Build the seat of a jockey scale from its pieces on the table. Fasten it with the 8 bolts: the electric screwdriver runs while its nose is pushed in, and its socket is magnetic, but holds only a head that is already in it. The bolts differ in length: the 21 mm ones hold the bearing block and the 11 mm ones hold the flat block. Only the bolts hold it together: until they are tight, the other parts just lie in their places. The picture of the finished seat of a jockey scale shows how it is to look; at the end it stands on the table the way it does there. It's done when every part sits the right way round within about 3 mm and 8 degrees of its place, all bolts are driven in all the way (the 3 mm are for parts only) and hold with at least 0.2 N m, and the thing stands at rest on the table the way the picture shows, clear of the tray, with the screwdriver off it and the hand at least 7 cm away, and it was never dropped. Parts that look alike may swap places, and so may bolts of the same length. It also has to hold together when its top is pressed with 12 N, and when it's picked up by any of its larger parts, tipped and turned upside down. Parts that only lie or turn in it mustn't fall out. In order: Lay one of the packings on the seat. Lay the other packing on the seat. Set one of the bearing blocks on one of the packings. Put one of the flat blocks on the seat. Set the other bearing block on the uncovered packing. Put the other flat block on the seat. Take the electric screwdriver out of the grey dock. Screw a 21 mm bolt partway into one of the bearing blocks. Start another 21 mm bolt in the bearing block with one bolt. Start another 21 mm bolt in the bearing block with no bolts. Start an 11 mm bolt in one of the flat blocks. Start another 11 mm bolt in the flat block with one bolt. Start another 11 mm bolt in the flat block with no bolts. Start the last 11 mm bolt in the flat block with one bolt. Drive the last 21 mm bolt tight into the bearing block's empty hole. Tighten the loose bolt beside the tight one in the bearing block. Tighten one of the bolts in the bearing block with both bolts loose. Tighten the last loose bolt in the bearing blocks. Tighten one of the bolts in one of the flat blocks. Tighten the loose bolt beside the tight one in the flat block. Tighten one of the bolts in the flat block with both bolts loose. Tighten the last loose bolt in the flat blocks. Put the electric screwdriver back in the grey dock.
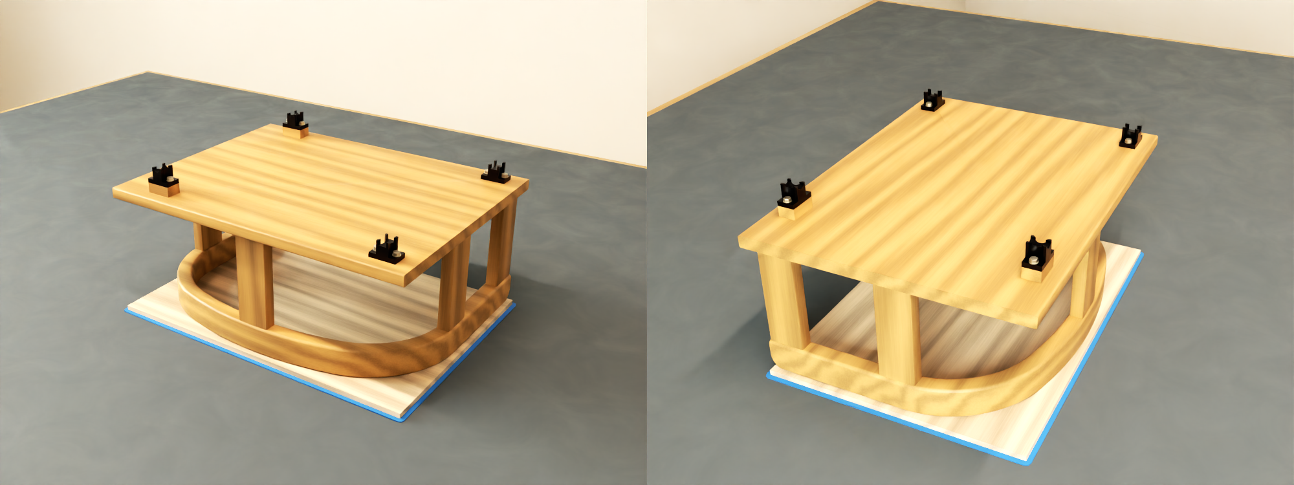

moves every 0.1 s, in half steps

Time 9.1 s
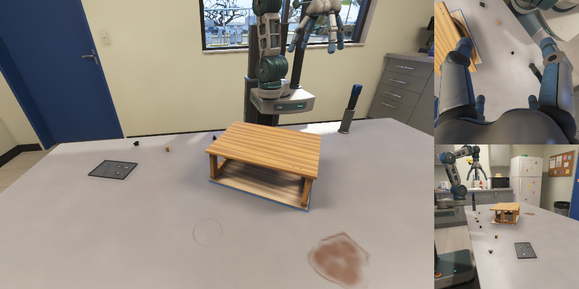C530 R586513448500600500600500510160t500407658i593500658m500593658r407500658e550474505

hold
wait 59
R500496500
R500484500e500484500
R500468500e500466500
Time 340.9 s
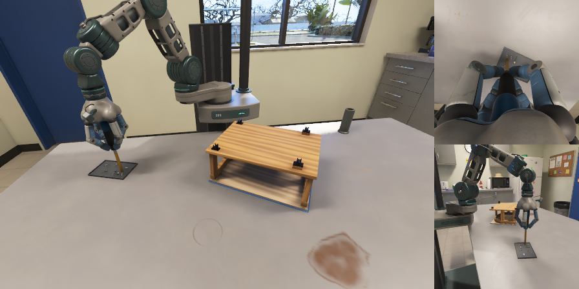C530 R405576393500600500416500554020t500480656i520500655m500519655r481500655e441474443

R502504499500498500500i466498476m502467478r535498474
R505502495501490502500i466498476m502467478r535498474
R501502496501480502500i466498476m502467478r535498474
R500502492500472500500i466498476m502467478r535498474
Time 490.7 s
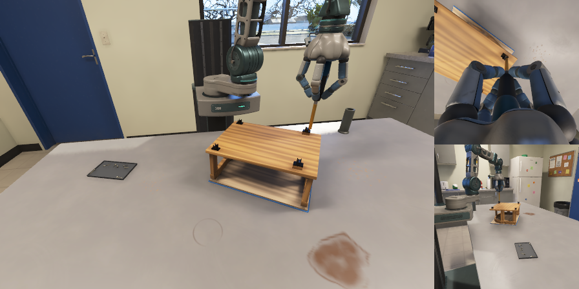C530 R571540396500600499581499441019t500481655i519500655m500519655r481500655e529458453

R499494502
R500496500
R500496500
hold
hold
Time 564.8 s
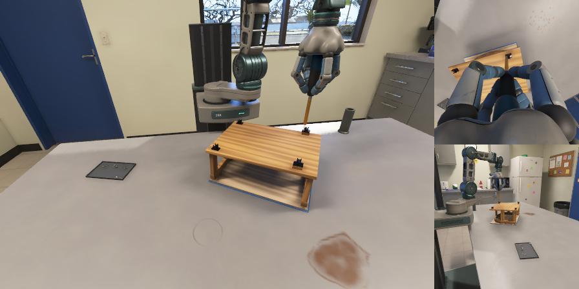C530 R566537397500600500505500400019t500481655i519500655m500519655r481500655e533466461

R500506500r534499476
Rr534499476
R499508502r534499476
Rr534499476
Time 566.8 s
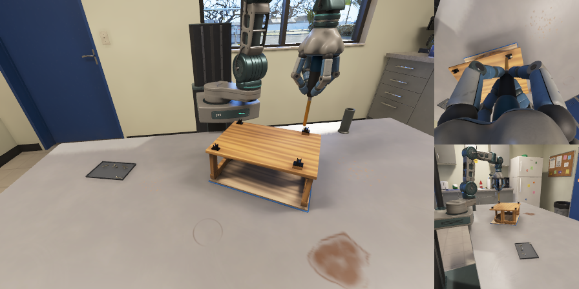C530 R566537397500600501505501400019t500481655i519500655m500519655r481500655e534466461

Rr534499476
R498496499r534499476
R497498497r534499476
Rr534499476
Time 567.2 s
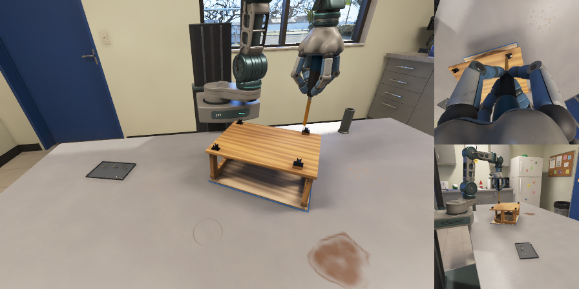C530 R566537397500600500505500400019t500481655i519500655m500519655r481500655e533466461

Rr534499476
Rr534499476
R498502501
R498506501
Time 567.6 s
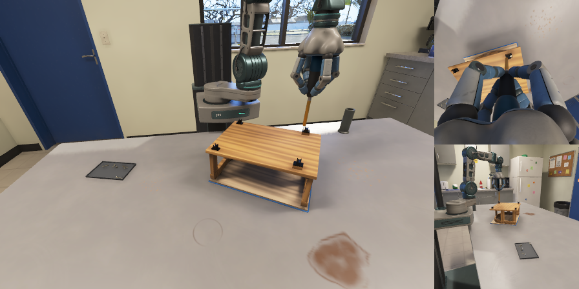C530 R566538397500600501505501400019t500481655i519500655m500519655r481500655e533466461

R500506500
R500504500
R500504500
R500504500
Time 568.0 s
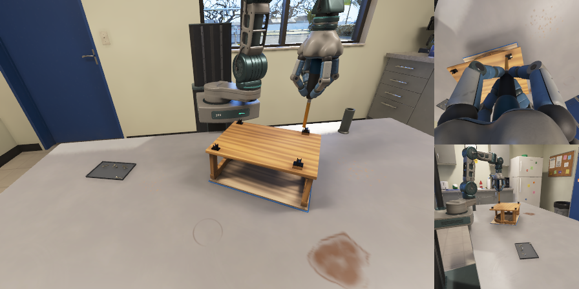C530 R566539397500600500505500400019t500481655i519500655m500519655r481500655e534466461

hold
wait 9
R500500500
hold
R500502500
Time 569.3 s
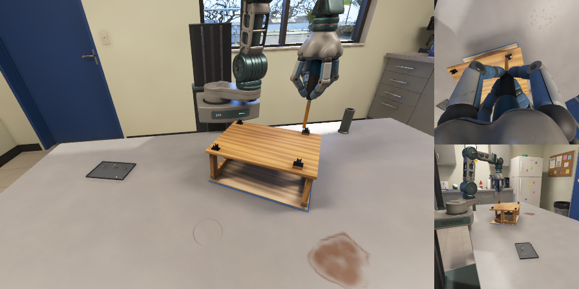C530 R566540397500600500505500400019t500481655i519500655m500519655r481500655e534466461

hold
R498500501
R498500501
hold
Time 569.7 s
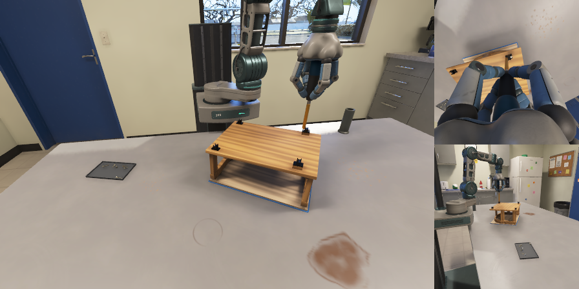C530 R566540397500600500505500400019t500481655i519500655m500519655r481500655e534466461

hold
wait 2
R500500500
R500504500
R500506500
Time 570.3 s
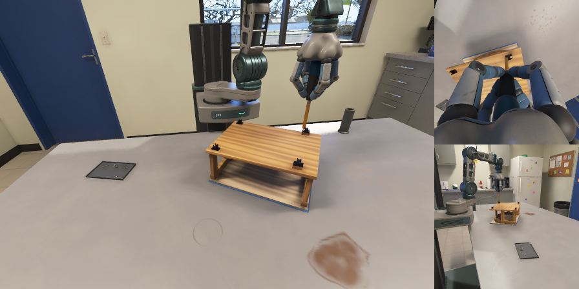C530 R566540397500600500505500400018t500481655i519500655m500519655r481500655e534466461

R500508500
R500508500
hold
hold
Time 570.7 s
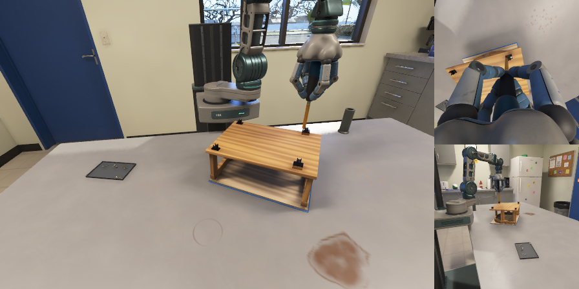C530 R566541397500600500505500400018t500481655i519500655m500519655r481500655e534466461

hold
hold
hold
hold
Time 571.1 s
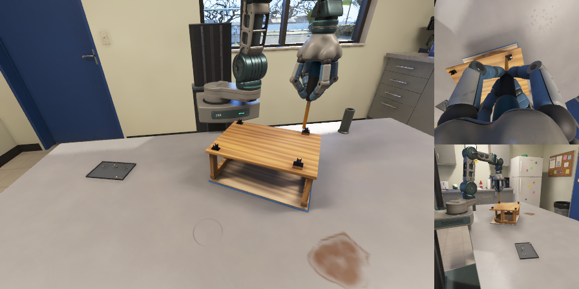C530 R566541397500600500505500400018t500481655i519500655m500519655r481500655e534466461

hold
hold
hold
hold
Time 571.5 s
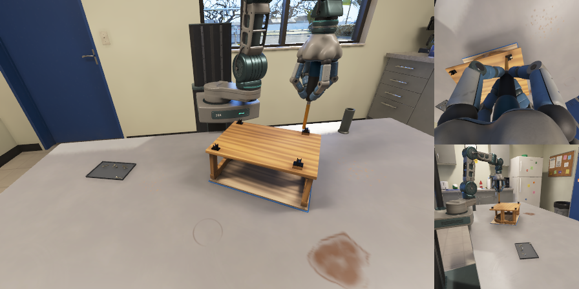C530 R566541397500600500505500400018t500481655i519500655m500519655r481500655e534466461

hold
hold
hold
hold
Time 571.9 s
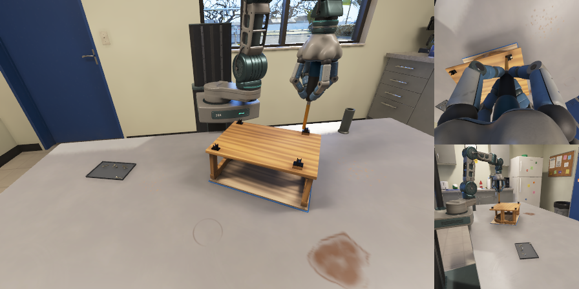C530 R566541397500600500505500400018t500481655i519500655m500519655r481500655e534466461

hold
R500506500
R500508500
R500508500
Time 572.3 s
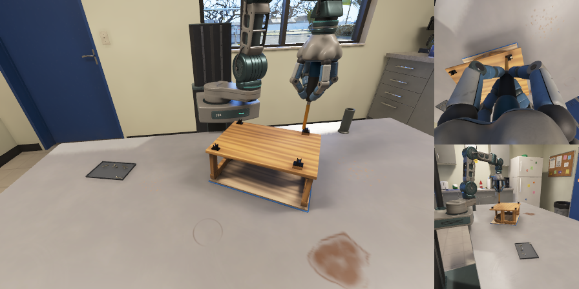C530 R566541397500600500505500400018t500481655i519500655m500519655r481500655e534466461

R500508500
R500508500
hold
hold
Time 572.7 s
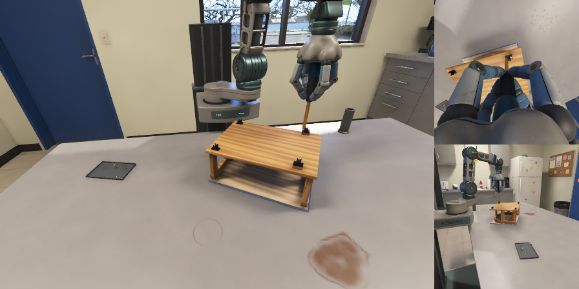C530 R566541397500600500505500400018t500481655i519500655m500519655r481500655e534466460

hold
R500508500
hold
hold
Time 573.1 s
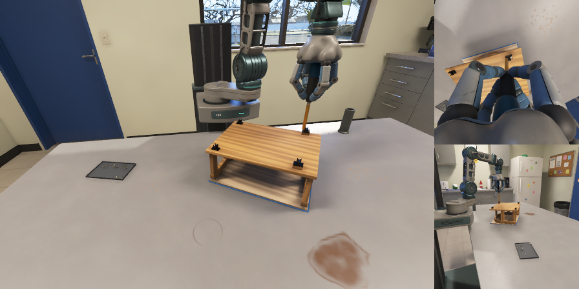C530 R566541397500600500505500400018t500481655i519500655m500519655r481500655e534466460

hold
hold
hold
hold
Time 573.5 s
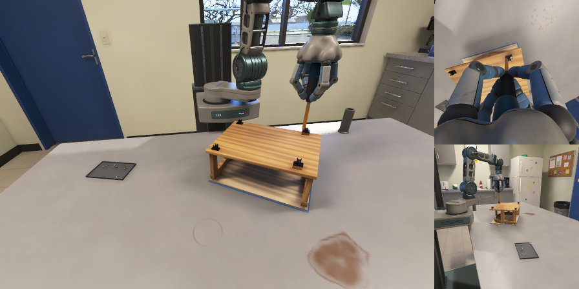C530 R566541397500600500505500400018t500481655i519500655m500519655r481500655e534466460

Ri468499478
Ri468499478
Ri468499478
hold
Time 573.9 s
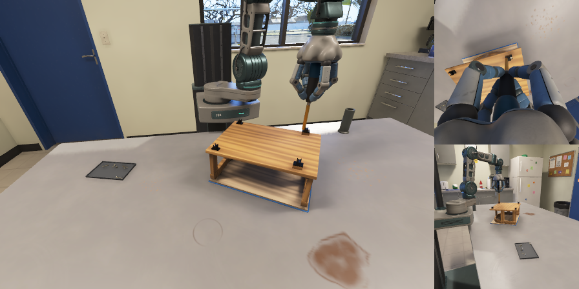C530 R566542397500600500505500400018t500481655i519500655m500519655r481500655e534466460

R500504500
R500502500
R500498500
R500494500
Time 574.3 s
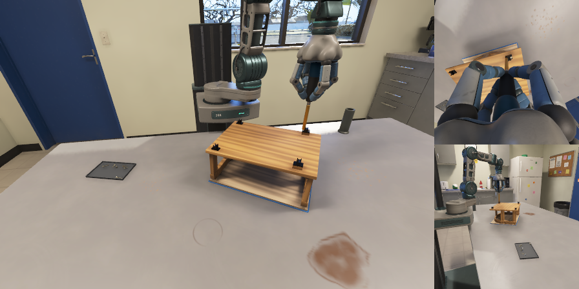C530 R566541397500600500505500400018t500481655i519500655m500519655r481500655e534466461

R500490500
R498480501
R496476501
R497482503
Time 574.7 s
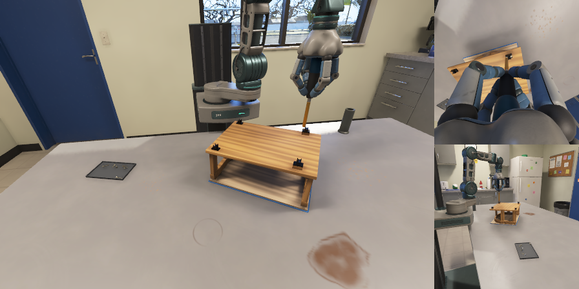C530 R566538397500600500505500400019t500481655i519500655m500519655r481500655e533466461

R500488500
hold
hold
hold
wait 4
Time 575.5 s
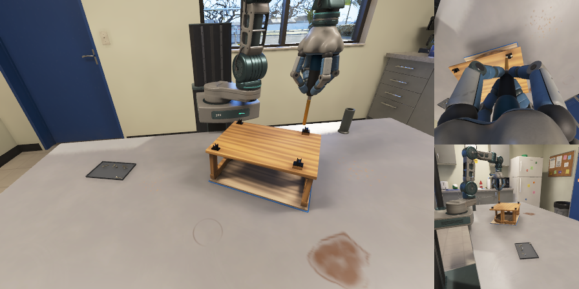C530 R566537397500600500505500400019t500481655i519500655m500519655r481500655e533466461

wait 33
R494498502500502500500
R488498501500504500500
R467498501500508500500
R440498500500514500500
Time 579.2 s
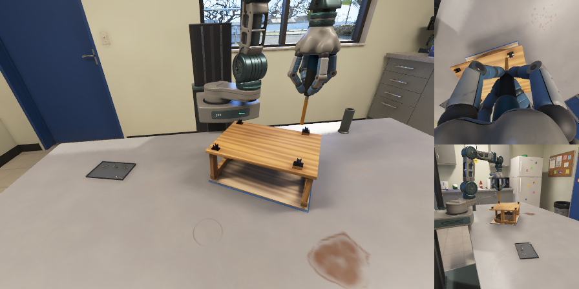C530 R563537397500600500501500400019t500481655i519500655m500519655r481500655e532466462

R413498501500522500500e480498526
R399496501500524500500
R394496500501526502500
R394498498501526502500
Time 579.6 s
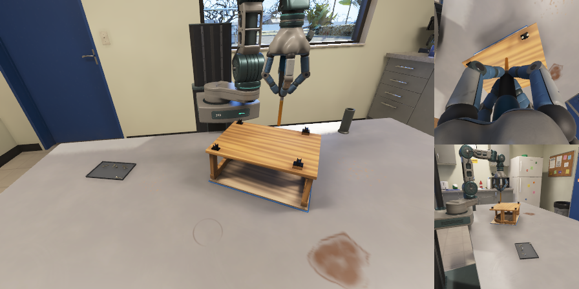C530 R542536397500600500484500401018t500481655i519500655m500519655r481500655e527466468

R394500500501526502500
R395498502501526502500
R396498499501526502500
R396498499501526502500
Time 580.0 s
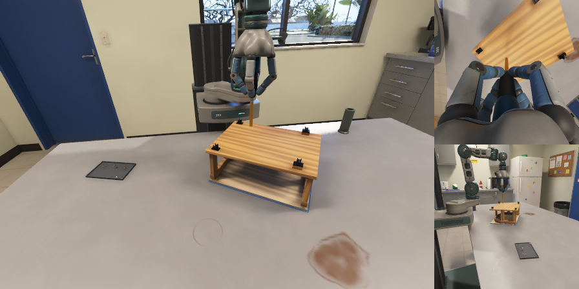C530 R519537397500600500465500406018t500481655i519500655m500519655r481500655e523466469

R397498501501524502500
R395496502501522502500
R395496502500514500500
R396496499500504500500m501467477
